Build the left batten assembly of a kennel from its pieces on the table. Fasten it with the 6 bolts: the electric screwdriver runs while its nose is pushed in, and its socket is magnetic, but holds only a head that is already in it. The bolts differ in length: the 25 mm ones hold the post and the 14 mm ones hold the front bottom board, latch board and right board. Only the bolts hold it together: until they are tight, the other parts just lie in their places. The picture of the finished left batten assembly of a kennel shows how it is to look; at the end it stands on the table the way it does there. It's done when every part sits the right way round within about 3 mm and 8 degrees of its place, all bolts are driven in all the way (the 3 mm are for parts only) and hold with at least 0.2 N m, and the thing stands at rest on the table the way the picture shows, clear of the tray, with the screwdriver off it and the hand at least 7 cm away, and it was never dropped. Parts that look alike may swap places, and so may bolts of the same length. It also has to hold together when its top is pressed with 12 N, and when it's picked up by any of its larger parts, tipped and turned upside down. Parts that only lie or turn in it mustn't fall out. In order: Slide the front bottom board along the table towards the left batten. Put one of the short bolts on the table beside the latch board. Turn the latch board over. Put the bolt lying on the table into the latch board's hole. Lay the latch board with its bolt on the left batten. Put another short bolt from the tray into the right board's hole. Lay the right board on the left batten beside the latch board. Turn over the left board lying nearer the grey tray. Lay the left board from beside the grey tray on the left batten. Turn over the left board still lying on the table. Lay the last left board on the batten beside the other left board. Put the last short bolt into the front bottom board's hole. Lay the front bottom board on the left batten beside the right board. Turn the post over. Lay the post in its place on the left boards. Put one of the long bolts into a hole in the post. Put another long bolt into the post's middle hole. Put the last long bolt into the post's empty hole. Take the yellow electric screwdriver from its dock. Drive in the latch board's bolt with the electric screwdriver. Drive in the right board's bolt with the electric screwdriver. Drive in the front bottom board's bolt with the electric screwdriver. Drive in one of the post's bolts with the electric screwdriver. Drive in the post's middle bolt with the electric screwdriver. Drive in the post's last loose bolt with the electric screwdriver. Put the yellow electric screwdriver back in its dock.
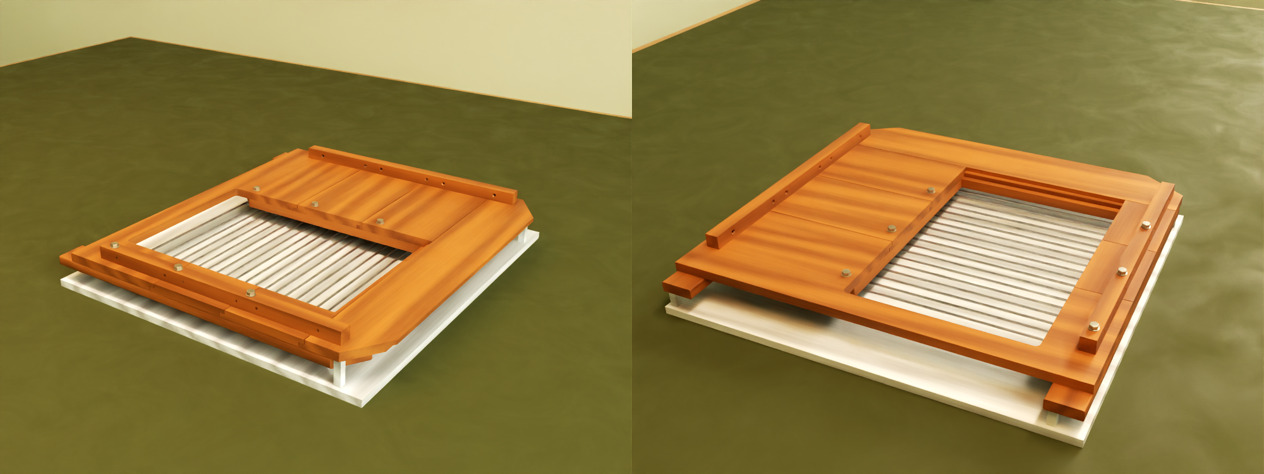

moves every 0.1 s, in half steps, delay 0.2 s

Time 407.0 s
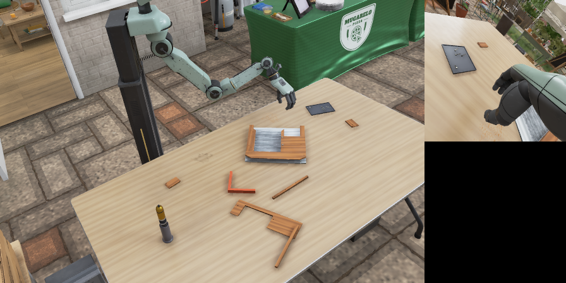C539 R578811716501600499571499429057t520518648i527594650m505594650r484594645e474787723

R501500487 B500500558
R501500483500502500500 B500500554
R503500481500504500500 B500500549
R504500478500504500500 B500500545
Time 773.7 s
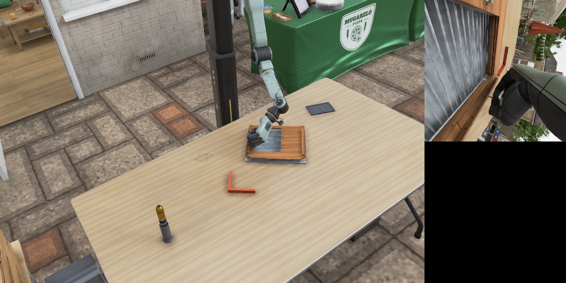C539 R517819637415551509495509401000t522546628i525563630m508553586r486549577e547746737

R504504501
R504506501
Rt500501500
R502502499
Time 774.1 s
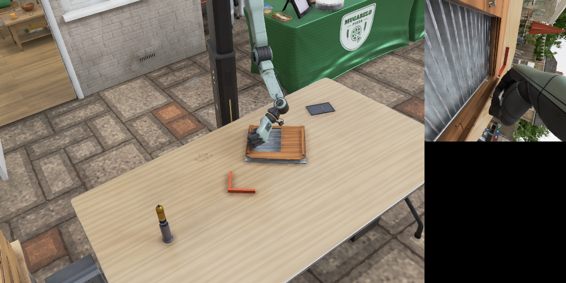C539 R517820637415551509495509401000t522546629i525563630m508553586r486549577e548746737

hold
hold
hold
R501500502
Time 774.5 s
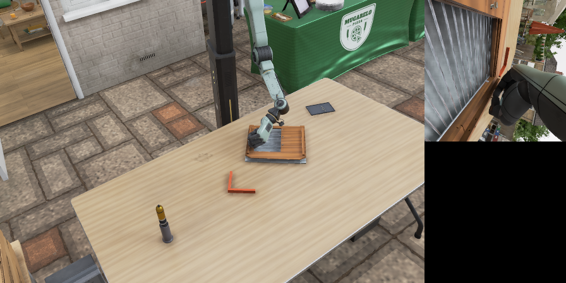C539 R518820637415551509495509401000t522547629i525563630m508553586r486549577e548746736

hold
hold
hold
Ri500501500r500500501
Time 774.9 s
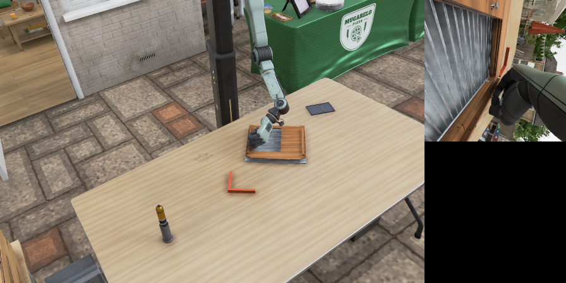C539 R518820637415551509495509401000t522547629i525563630m508553586r486549577e548746736

Rt500498500i499504501m500500501
Rt500495500i499507501m500500503r500500503
Rt500494500i499508500
hold
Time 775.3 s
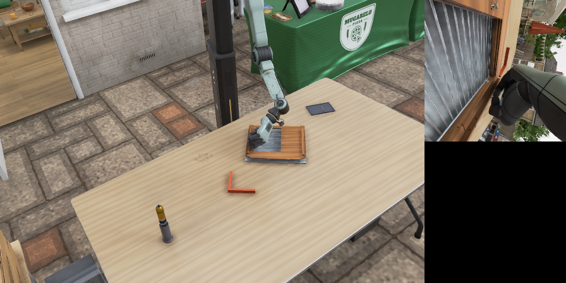C539 R518820637415551509495509401000t522546629i525565630m508553587r486549577e548746736

hold
hold
hold
R500498500
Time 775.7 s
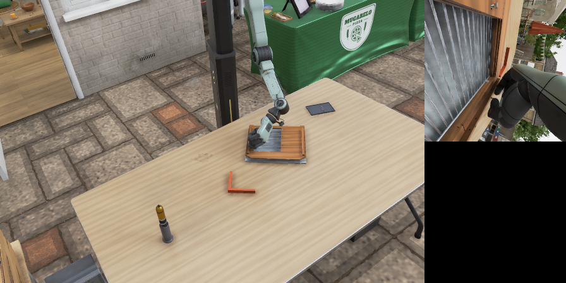C539 R518820637415551509495509401003t522541629i524572630m508553589r486549580e548746736

R502496499
R504492499
R506484500
R508478500499500498500
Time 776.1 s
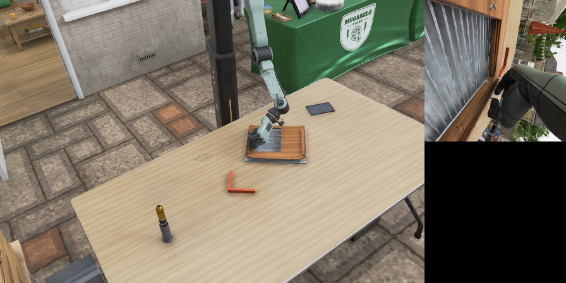C539 R518820637415551509495509401003t522541629i524572630m508553589r486549580e548746736

R511472501498498494500
R511474503499494488500
R512480507497488476500
R511486509495484468500
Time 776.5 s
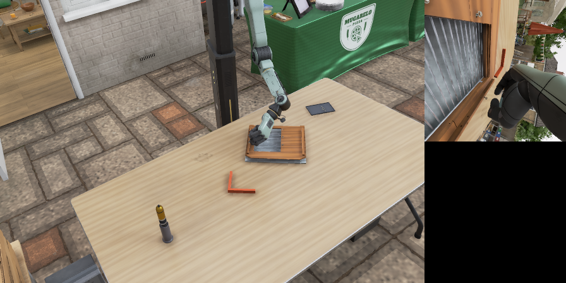C539 R520815637417555508497509400003t522541629i524572630m508553589r486549580e548747740

R509488510494482464500
R509488510494482462500
R508490506493486469500
R505494503494490479500
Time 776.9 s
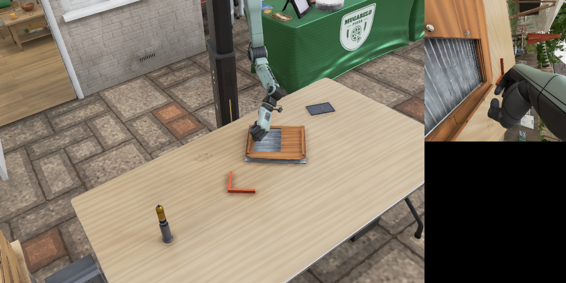C539 R523812639432573496511505401003t522541629i524572630m508553589r486549580e543752752

hold
R500500500
R501500502502500499500
hold
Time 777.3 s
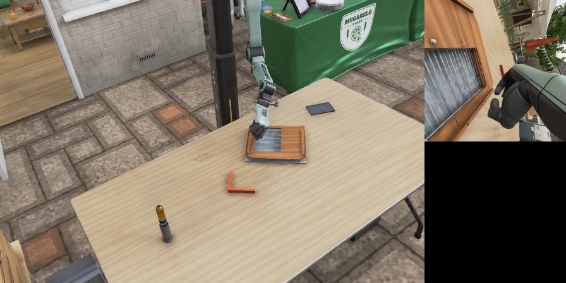C539 R525811639443581490517500402003t522541629i524572630m508553589r486549580e540754759

hold
hold
hold
hold
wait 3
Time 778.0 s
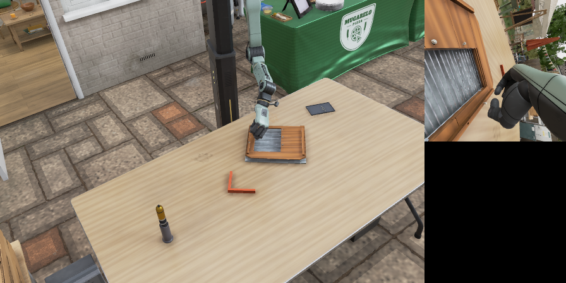C539 R525811639443582490517501402003t522541629i524572630m508553589r486549580e540754759

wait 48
R505500503499502498500
R513498511499506496500
R529496523498510494500
R545494533500516492500
R558492544501522487500
R571492553500524485500
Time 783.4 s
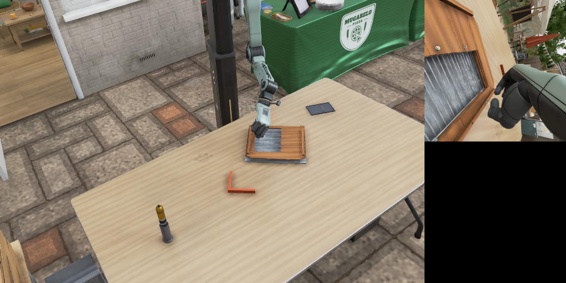C539 R527811641444583492514500401003t522541629i524572630m508553589r486549580e541754761

R574494558500526485500
R577496560500528484500
R577498560500530484500
R577498560498530484500t500501500i500499500
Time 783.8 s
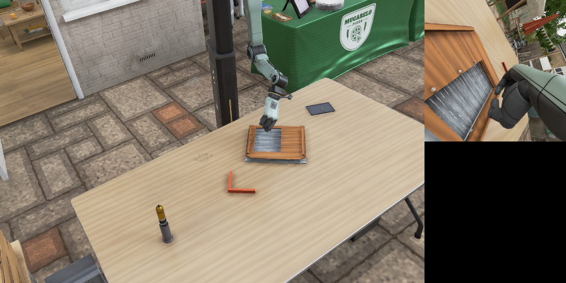C539 R543809653453588501495498400003t522541629i524572630m508553589r486549580e542755766

R577500560498528484500
R577504562498528484500i500500501
R578508563496528485500i500499500
R577510562496528485500
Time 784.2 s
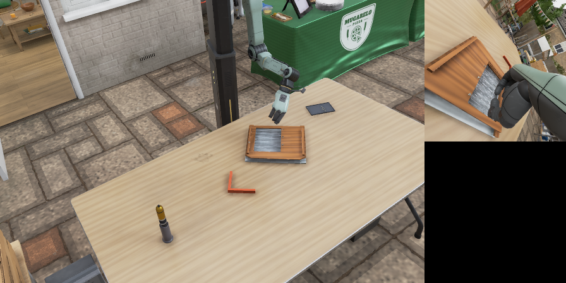C539 R558809665464593506476497403002t522541629i524572630m508553589r486549580e544756770

R577510562496528485500t500501499i500498499
R579508559494528485500t500501500i500499500
R579508561492528486500
R578508563492528486500
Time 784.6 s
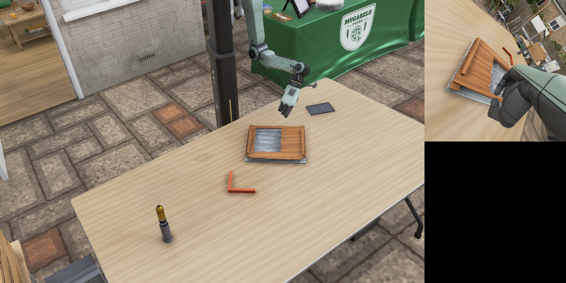C539 R577811681478597508453497412001t522542628i524571630m508553589r486549580e545756772

R576510564492528486500
R578512563492528488500
R578516563492528488500
R577518562490528488500
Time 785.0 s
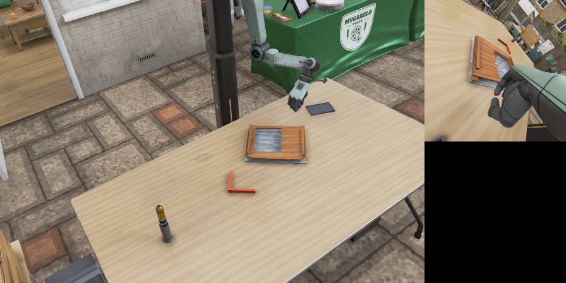C539 R594812695490599504435496424000t522542629i524570631m508553589r486549580e549756772

R576520564490528488500
R578520563491528490500
R577522562489526491500
R577524560489526491500
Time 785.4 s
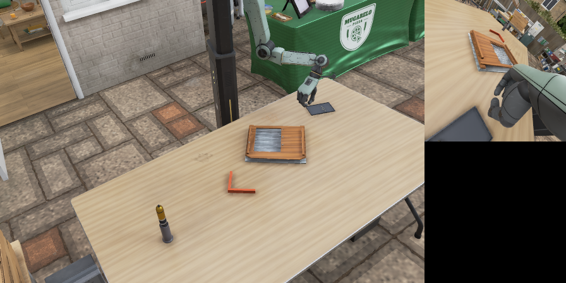C539 R611816709498600496420496440000t522542629i524570631m508553589r486549580e557754771

R569528553490524493500
R558530546492520494500
R543530534495514495500
R527530522499508496500
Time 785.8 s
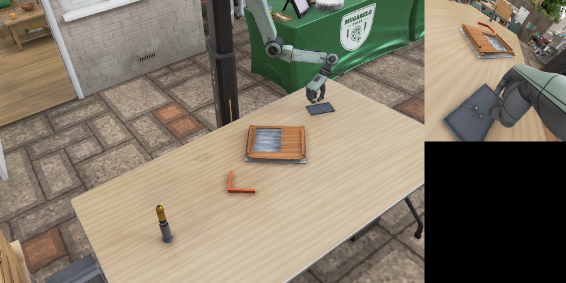C539 R627822722502599486410496457000t522542629i524570631m508553589r486549580e571751771

R513524511501504498500
R505518503
R502510499
R499504498500500500500
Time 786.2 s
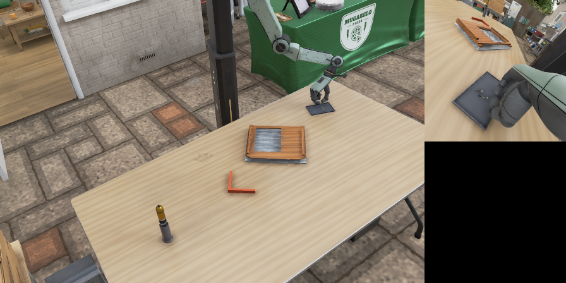C539 R633828727503598483407497464000t522542629i524570631m508553589r486549580e580747771

hold
hold
hold
hold
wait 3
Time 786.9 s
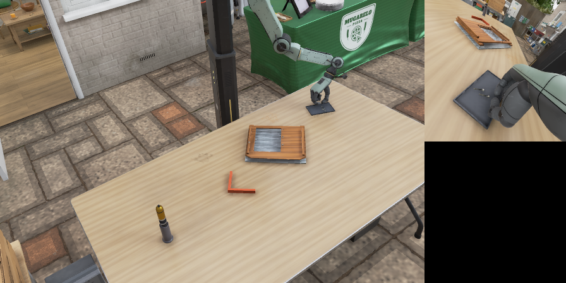C539 R634830727503598483407497464000t522542629i524570631m508553589r486549580e580747770

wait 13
R501502498
R502502493500498500500
R504504484500496500500
R506508478500494500500
R507510479500494500500
R504510484499496498500
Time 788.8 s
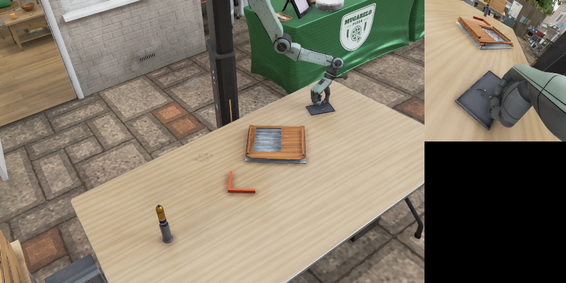C539 R634830725503598483407497463000t522542629i524570631m508553589r486549580e581746770

R502510491499498498500
R499508498500498500500
R500504500
R500502500
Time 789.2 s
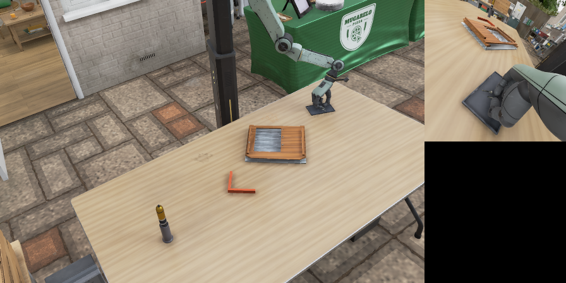C539 R635833722504599483408497460000t522542629i524570631m508553589r486549580e583745768

R500502500
hold
Rt500499501
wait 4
Rt500501501i500497500
Rt500504500i501495500
hold
R498498501t500504500i501495500
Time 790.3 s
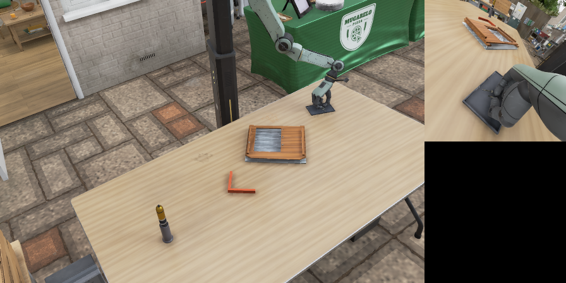C539 R635833722504598483409497459000t522543628i524570631m508553589r486549580e583745768

hold
R500504500t500503500
Rt500500499i500499499
R500502500t500500499i500498499m500500498r500500498
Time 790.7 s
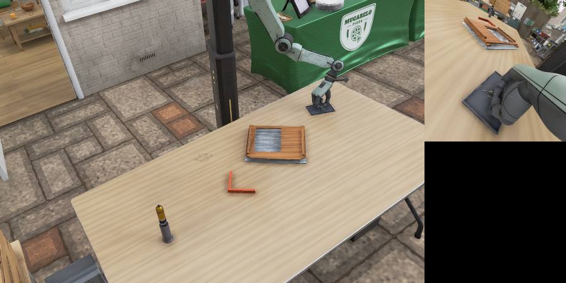C539 R635833722504599483409497459000t522547628i525564631m508553589r486549580e583745768

Rm500500496r500500496
Rt500501500
Rm500500497r500500497
Ri500499500
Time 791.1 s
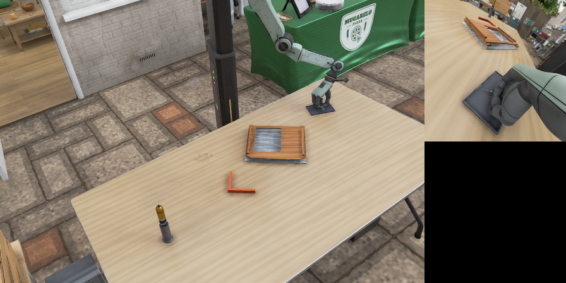C539 R635833722504598483409497459000t522547628i525563630m508553587r486549578e583745768

R500500500t500500501i500500501
R500496500m500500501r500500501
R499488502
R498482507t500501499i500499499r500500502
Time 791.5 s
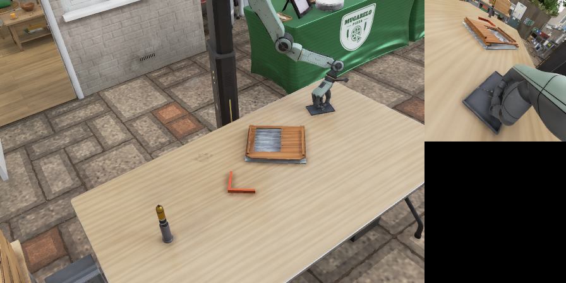C539 R635833722504599483409497459000t522547629i525563631m508553584r486549575e583745768

R494478516m500500501
R490476524
R488480524t500501500
R491486521
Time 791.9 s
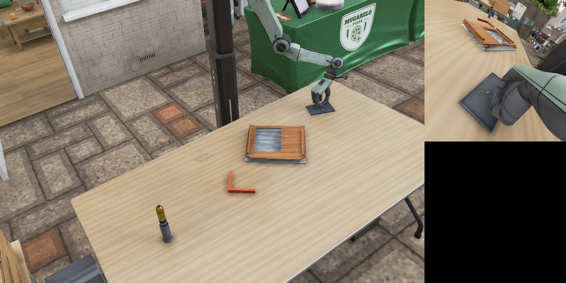C539 R634829724504599483409497459000t522547628i525563631m508553586r486549577e580747770

hold
hold
R502500499
hold
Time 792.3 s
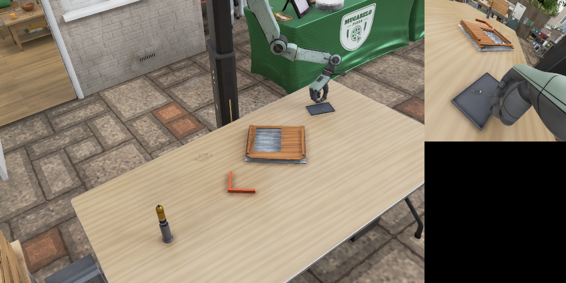C539 R632826727504598483409497459000t522547629i525563631m508553586r486549577e576749772

hold
hold
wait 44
R500492500
R500484500
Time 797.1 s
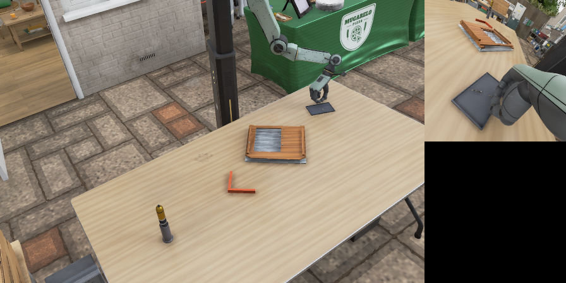C539 R633826727504599483409497459000t522547629i525563631m508553586r486549577e576749772

R498472499
R494462493502498501500
R484458481505496503500
R474460466507492504500
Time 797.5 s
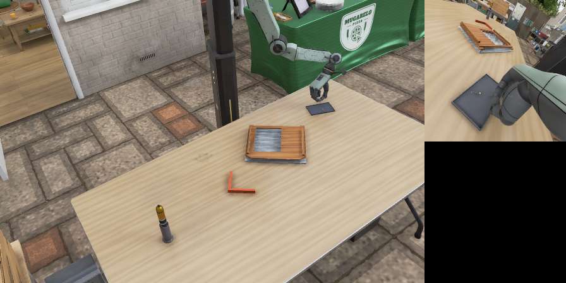C539 R632823727504598483409497459000t522547629i525563631m508553586r486549577e575749772

R463468448512486505500
R450476433517484508500
R444480424517482510500
R439484422518480512500
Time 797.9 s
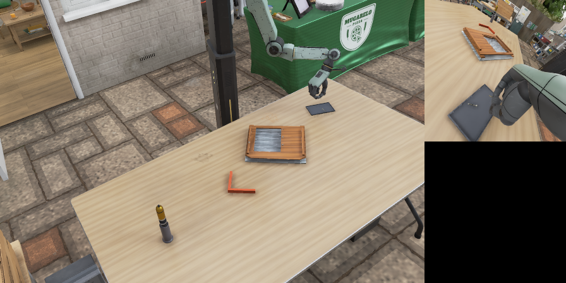C539 R627814720503599490412498453000t522547629i525563631m508553586r486549577e569751770

R437486422518478512500
R435486423518478512500
R432488426518478514500
R428490429517476516500
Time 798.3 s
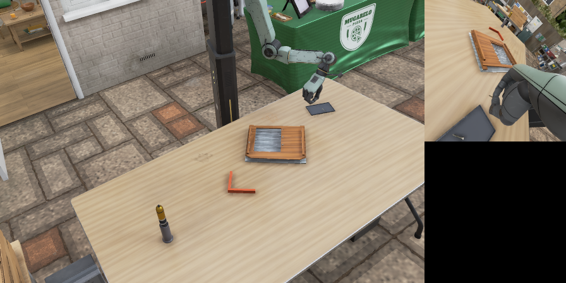C539 R614810703495600505420499440000t522547629i525563631m508553586r486549577e564752766

R425492434517476516500
R425494438517476518500
R421496441516476519500
R420498445516476519500
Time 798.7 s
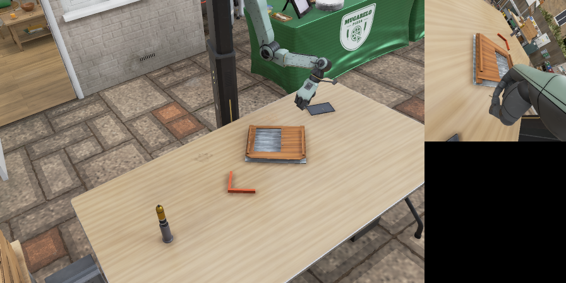C539 R598808688483597518432502427000t522547629i525563631m508553586r486549577e561752760

R419498448514476521500
R419498446514476521500
R417500448514474521500
R416502451512474522500
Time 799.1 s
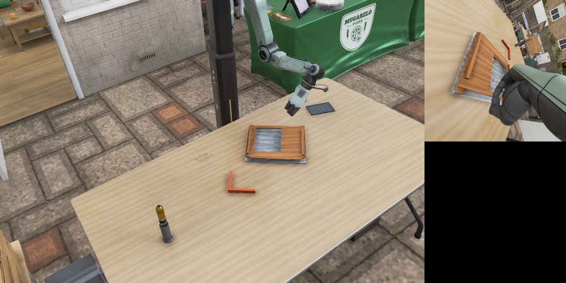C539 R580807675465590526446503416000t522547629i525563631m508553586r486549577e558751755

R415504455511476524500
R412504458509476525500
R409508465509474525500
R408512474509474525500
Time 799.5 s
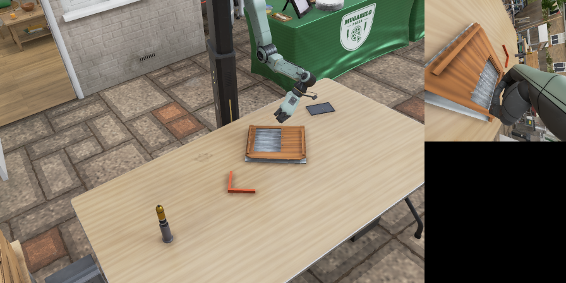C539 R561807664446580527462506408000t522547629i525563631m508553586r486549577e555751752

R407514480507474525500
R408516484507474525500
R413518487505476524500
R423520490503478520500
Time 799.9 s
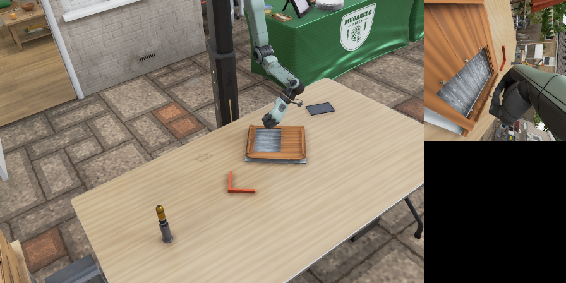C539 R542808658431568522476507403000t522547629i525563631m508553586r486549577e550752753

R440522494502482516500
R460522497501488512500
R479518498500494506500
R493514498
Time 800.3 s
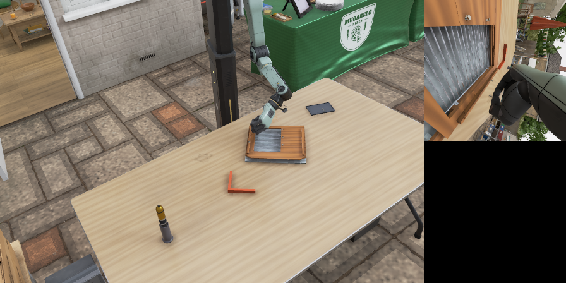C539 R522812655417554512492510401000t522547629i525563631m508553586r486549577e545754757

R498508499
R500504500500498500500
hold
hold
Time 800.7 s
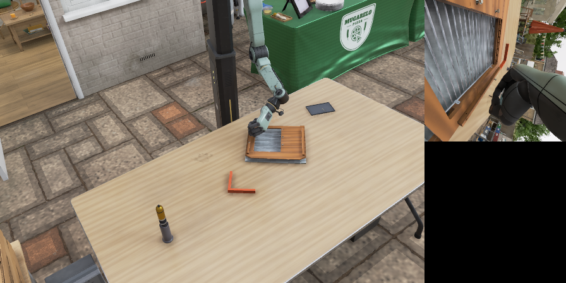C539 R519815654415552510494509401000t522547629i525563631m508553586r486549577e544754757

hold
hold
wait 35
R502508501
R502514501
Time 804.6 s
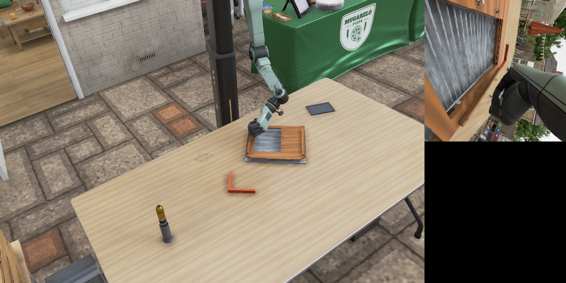C539 R519816654415552509495509401000t522547629i525563631m508553586r486549577e544754758

R502512499
R502510499
R500506500
R498504501
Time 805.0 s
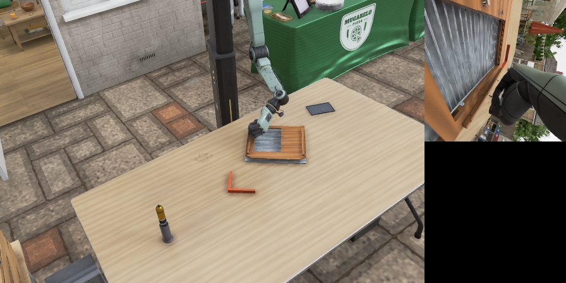C539 R520818654415552509495509401000t522547629i525563631m508553586r486549577e545753757

R496502501
R496502501
R498504501
R500504500
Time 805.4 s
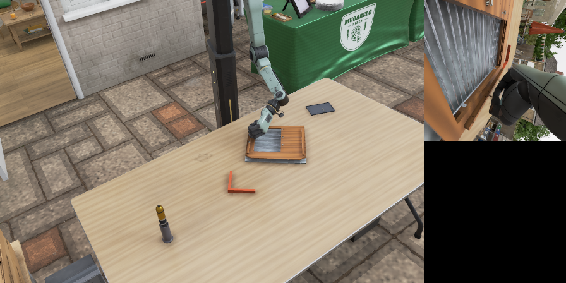C539 R520819654415552509495509401000t522547629i525563631m508553586r486549577e545753756

R502504501
R504504501
R504504501
R502504501
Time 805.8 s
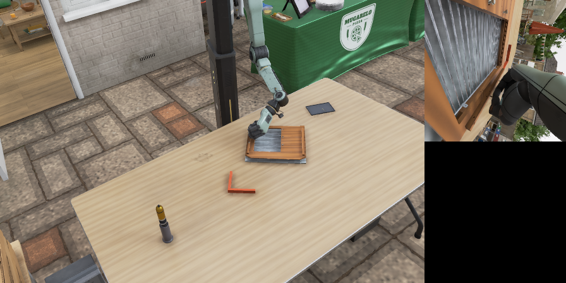C539 R519820654415552509495509401000t522547629i525563631m508553586r486549577e545753756

R502502501
hold
hold
hold
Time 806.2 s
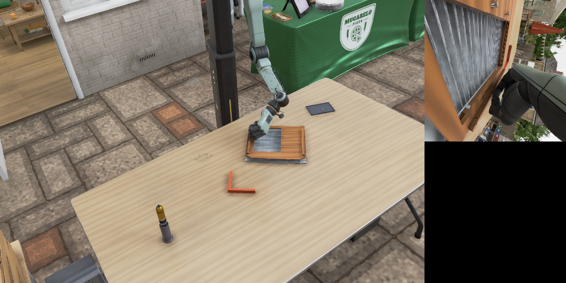C539 R520821655415552509495509401000t522547629i525563631m508553586r486549577e545753756

hold
hold
hold
hold
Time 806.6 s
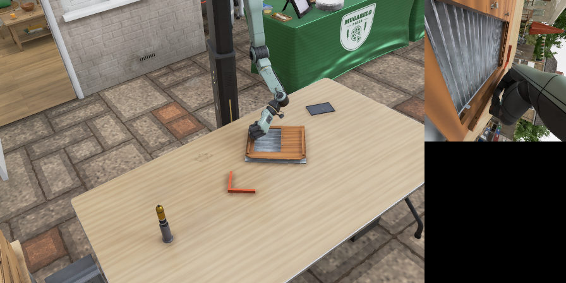C539 R520820655415552509495509401000t522547629i525563631m508553586r486549577e545753756

hold
hold
Rt500499500i500501500
hold
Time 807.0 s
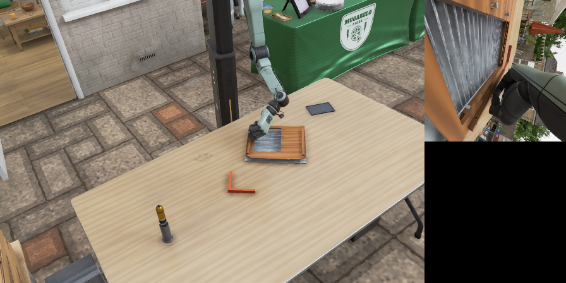C539 R520820655415552509495509401000t522547629i525563631m508553586r486549577e545753756

Rt500498500i500502500
Rt500496500i499505500m500500501r500500501
Rt500493500i499508500m500500502r500500502
Rt500495500m500500503
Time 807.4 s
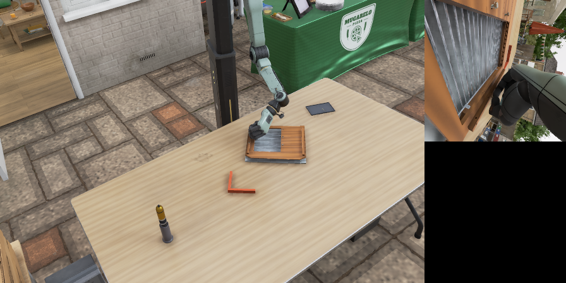C539 R520820655415552509495509401000t522546629i525564631m508553586r486549577e545753756

Rt500498500r500500502
hold
hold
R502498499
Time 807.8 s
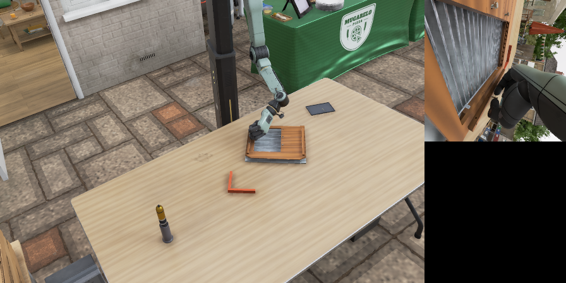C539 R520820655415552509495509401003t522540629i524572631m508553589r486549579e545753756

R504494501
R506486500
R508482500
R510474499499498496500
R513472501497496490500
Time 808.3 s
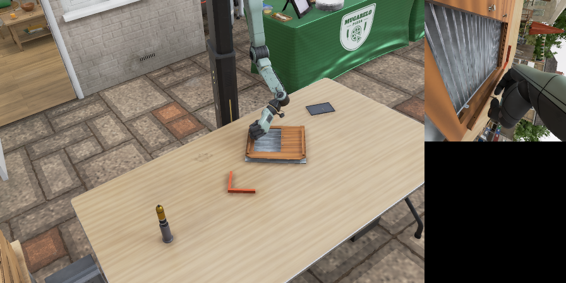C539 R521819655415552509495509401003t522541629i524572631m508553589r486549580e545753756

R514476504495490476500
R512482507495484466500
R509484510493480460500
R509486510493480460500
